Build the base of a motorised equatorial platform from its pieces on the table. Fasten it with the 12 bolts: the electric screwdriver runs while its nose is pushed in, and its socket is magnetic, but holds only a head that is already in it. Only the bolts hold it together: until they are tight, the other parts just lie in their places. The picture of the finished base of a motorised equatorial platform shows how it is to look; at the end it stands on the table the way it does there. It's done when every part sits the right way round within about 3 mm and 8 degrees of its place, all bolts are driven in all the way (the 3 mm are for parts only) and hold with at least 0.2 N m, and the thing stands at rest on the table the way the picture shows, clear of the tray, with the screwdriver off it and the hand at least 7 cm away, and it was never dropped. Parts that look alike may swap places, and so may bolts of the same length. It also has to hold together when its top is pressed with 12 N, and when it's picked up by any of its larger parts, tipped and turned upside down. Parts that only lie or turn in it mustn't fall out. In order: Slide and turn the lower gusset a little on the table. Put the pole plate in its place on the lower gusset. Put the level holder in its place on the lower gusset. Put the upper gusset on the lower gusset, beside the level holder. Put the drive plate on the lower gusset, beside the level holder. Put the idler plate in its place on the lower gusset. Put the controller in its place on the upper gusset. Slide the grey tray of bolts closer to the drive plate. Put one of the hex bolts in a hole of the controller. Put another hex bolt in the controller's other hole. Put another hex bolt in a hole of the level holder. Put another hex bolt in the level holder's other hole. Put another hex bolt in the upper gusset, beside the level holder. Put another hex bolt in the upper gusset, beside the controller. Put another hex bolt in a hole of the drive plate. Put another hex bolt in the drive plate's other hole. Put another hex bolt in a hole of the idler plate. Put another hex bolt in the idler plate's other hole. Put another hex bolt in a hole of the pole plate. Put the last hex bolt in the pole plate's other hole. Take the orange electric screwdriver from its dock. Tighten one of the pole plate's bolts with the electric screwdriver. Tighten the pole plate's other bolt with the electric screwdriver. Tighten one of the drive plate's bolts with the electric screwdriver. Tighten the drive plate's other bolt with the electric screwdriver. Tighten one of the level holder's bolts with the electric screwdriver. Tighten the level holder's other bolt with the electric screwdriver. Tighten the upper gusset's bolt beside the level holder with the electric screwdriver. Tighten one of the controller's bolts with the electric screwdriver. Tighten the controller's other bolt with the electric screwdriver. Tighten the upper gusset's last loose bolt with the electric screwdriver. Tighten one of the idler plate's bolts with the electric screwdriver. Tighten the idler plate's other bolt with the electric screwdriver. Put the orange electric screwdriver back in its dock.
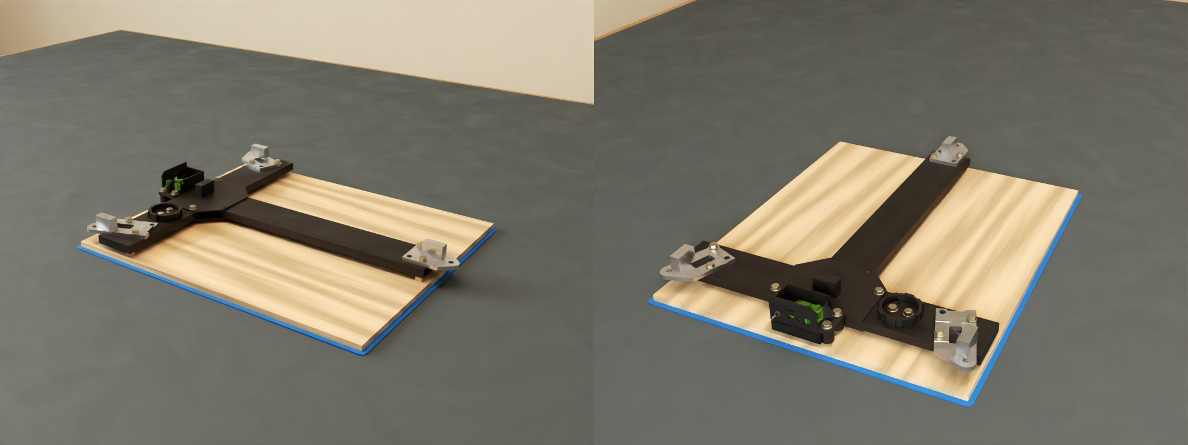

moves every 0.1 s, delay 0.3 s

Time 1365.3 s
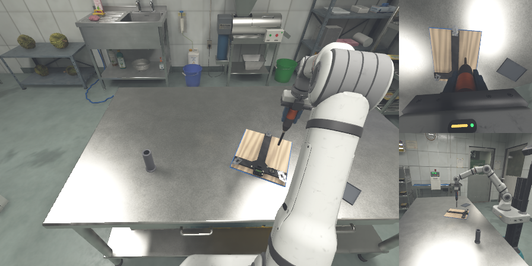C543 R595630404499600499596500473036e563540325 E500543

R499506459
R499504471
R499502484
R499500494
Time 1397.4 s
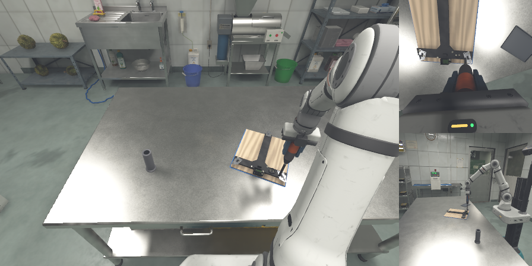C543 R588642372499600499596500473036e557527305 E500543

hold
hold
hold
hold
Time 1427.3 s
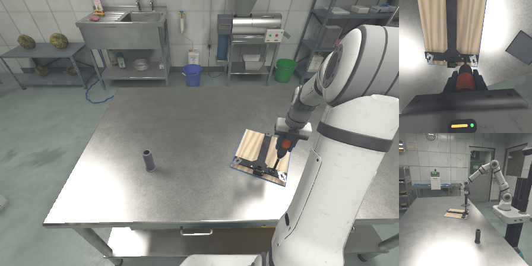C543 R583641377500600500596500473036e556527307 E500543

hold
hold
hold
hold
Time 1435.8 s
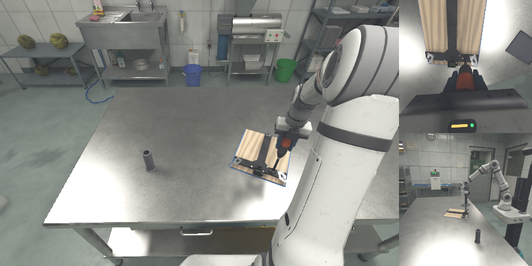C543 R583640378499600499596500473036e556527307 E500543

R501500498
R501500498
R501500498
hold
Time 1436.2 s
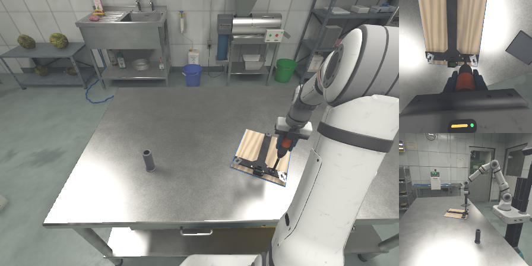C543 R583640377499600499596501473036e556527307 E500543

R500501499
R500502500
hold
R500502500
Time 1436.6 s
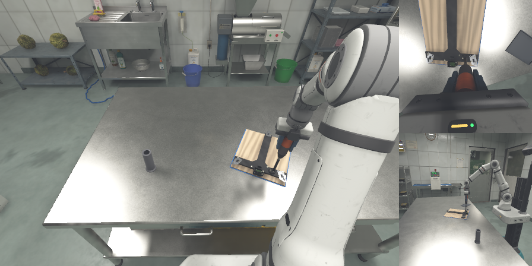C543 R584640377499600500596501473036e556527306 E500543

R500503500
hold
R500502500
R500502500
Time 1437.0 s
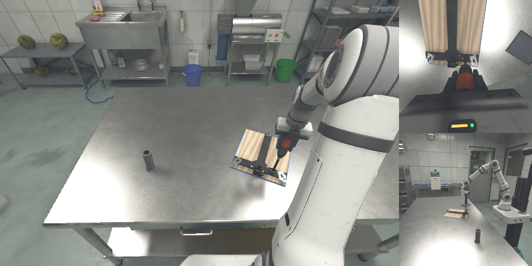C543 R583641377499600500596501473036e556527307 E500543

hold
R500503500
hold
hold
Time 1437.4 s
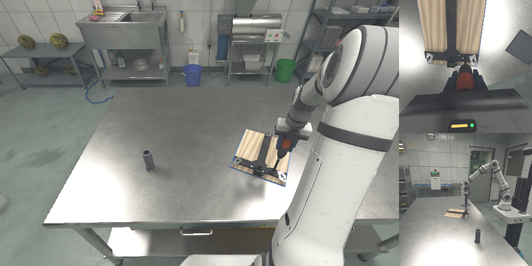C543 R584641377499600499596500473036e556527307 E500543

R500502501
hold
hold
R500502500
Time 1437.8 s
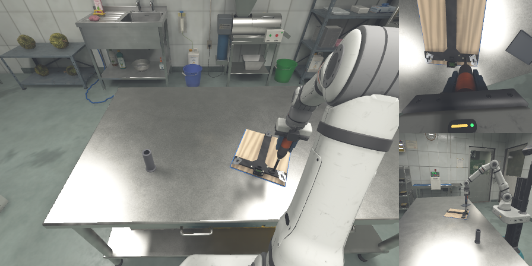C543 R584641377499600499596500473036e556528307 E500543

hold
hold
hold
hold
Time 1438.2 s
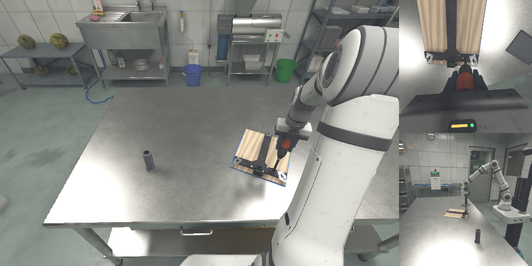C543 R584641377499600499596500473036e556528308 E500543

hold
hold
hold
hold
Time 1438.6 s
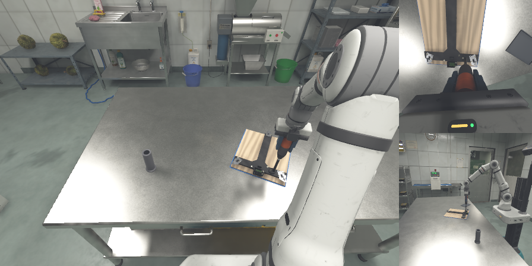C543 R584641377499600499596500473036e556528308 E500543

R500503500
hold
hold
R500503501
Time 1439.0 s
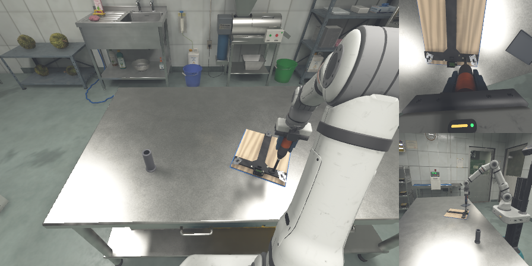C543 R584642377499600499596500473036e556528308 E500543

hold
hold
hold
hold
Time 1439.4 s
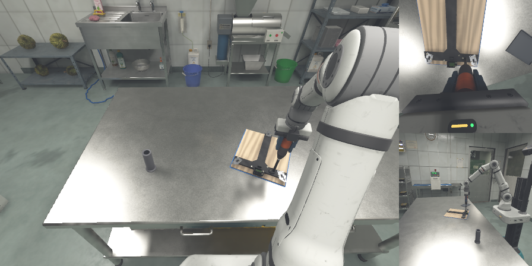C543 R584642377499600499596500473036e556528308 E500543

R500503500
hold
hold
hold
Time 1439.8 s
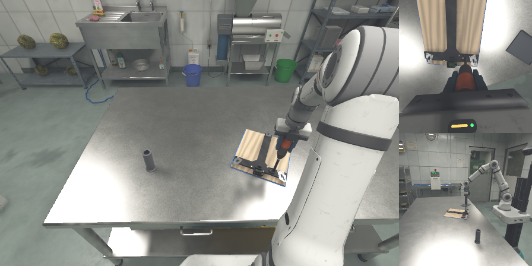C543 R584642377499600498596500473036e556528308 E500543

hold
hold
hold
R500503500
